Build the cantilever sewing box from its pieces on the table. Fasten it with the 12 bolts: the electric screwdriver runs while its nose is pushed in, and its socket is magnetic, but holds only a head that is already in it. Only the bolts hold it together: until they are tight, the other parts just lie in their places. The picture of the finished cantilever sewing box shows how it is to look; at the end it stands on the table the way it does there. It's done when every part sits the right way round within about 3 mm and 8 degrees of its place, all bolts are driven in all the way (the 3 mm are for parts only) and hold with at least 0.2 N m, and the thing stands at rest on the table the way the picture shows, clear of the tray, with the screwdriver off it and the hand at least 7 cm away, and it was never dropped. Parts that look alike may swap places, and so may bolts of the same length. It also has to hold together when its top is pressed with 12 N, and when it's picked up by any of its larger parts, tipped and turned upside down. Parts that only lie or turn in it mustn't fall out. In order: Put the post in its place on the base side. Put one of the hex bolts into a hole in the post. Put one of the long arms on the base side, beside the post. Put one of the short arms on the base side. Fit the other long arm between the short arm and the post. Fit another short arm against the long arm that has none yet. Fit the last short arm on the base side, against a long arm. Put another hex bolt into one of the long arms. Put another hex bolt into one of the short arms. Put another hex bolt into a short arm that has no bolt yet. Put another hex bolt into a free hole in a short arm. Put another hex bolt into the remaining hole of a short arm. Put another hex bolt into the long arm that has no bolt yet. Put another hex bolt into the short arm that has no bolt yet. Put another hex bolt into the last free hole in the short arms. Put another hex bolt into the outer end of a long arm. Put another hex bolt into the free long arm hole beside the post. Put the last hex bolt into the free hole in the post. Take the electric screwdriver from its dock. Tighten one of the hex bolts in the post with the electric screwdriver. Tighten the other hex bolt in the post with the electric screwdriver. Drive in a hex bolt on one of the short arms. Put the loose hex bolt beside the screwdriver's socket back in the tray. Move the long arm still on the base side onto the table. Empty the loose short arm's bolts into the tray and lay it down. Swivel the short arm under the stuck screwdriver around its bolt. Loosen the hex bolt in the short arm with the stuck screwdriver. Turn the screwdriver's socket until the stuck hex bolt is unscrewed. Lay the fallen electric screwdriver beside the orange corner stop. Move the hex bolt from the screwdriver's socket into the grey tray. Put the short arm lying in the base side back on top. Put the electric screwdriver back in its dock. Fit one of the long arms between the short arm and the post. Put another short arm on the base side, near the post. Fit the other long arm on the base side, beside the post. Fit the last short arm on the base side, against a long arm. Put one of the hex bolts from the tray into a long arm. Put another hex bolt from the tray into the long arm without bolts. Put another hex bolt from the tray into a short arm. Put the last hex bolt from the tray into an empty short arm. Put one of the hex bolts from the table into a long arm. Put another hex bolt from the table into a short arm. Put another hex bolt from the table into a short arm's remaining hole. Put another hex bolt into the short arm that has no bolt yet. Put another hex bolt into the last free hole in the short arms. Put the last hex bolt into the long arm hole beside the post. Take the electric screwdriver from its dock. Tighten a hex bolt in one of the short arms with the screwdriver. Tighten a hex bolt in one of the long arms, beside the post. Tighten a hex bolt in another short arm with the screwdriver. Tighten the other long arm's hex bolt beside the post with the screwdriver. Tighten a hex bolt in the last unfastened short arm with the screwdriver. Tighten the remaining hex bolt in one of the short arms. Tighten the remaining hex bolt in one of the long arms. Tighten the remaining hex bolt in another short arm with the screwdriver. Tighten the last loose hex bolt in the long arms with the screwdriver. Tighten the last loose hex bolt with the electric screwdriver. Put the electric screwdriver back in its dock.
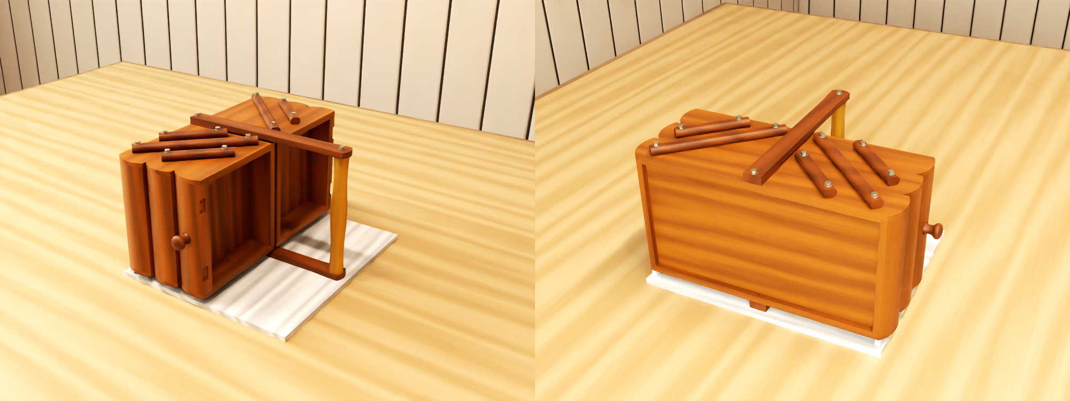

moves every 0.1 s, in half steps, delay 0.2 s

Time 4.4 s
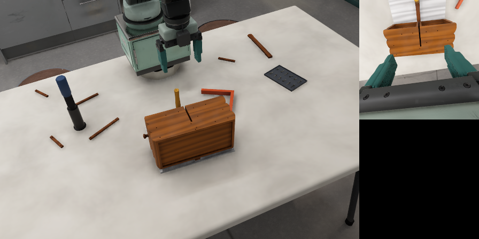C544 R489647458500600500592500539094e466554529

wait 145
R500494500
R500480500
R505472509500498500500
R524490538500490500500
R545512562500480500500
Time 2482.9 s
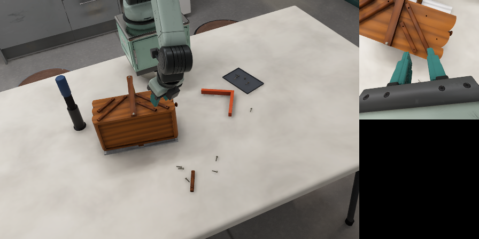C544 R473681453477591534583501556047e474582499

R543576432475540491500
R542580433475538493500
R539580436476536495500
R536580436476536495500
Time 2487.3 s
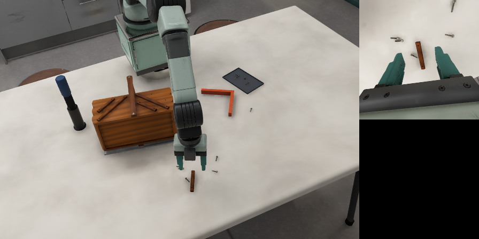C544 R493719420500600500600500492060e481614486

R498540504500500500471
R500536503
R500528503
R500518500
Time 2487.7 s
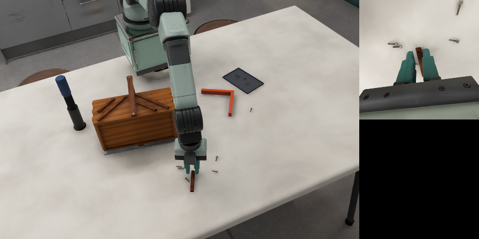C544 R493727422500600500600500492017e481619485

R500512500
R500506500500500500495
hold
R500502500500500500488
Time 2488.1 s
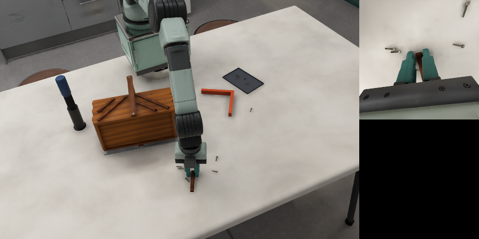C544 R493730422500600500600500492012e481621484

hold
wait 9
R500496500
R501480501
R498458507500508500500
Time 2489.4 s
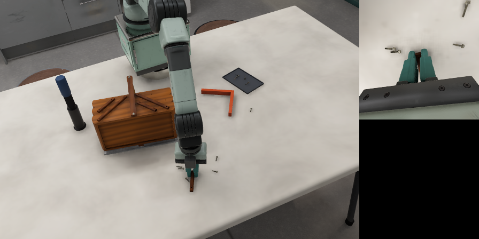C544 R493730422500600500600500492011e481620485

R491440522500526500500
R485428539500546500500
R480422549500558500500
R478424553500564500500
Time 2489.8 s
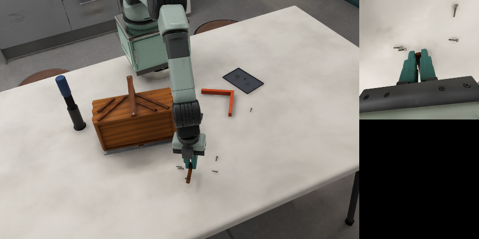C544 R491718426500600500596500473011e482606489

R477424554503566500500
R478422556503566500500
R478422556501566501500
R478424556500568500500
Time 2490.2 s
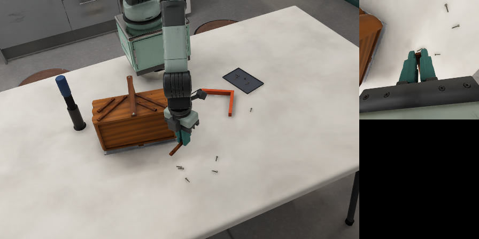C544 R486701438501600500572499431011e484587499

R478430556500566500500
R477436554501566501500
R478450553503566500500
R478464553501566499500
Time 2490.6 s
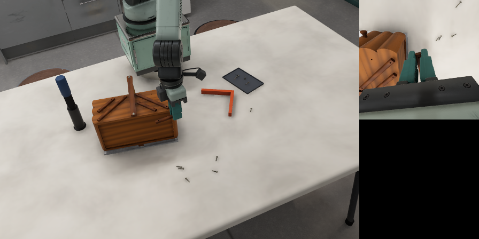C544 R481685451500600499529499404011e485572512

R477482554500566500500
R477500554501566501500
R478512553501564501500
R481522550500558500500
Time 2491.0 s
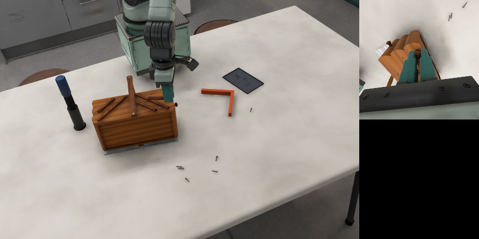C544 R476680462500600500479500402011e486566521

R484528542500548500500
R489530529501534501500
R494528514501518501500
R498520504
